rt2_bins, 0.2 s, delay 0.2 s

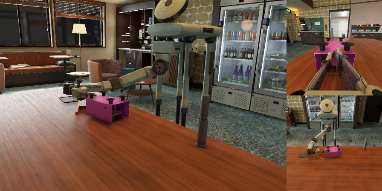R 765 19 99, -21 98 -3, 98 21 0, 9. Base. Camera 1324 1181 419, -61 -76 -24, -78 62 2

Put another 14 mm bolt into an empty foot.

0 128 128 129 128 128 128 248 128 128 128
